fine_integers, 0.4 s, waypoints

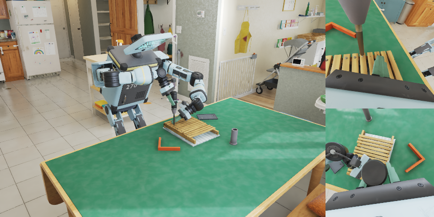R 548 2 222, 47 23 -85, 43 -91 -1, 36. L 505 29 60, -32 -79 -53, -92 39 -1, 0. Base. Camera 1716 -1017 804, -73 57 -37, 62 78 0
54758,225,22193,-28427,-6322,-7958,3647,50474,2875,6046,12198,-18377,6872,0,0,0,0

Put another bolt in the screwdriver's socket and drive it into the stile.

54741,178,22110,-28424,-6315,-7969,2637,50441,2886,5954,12209,-18399,6859,0,18,0,-1
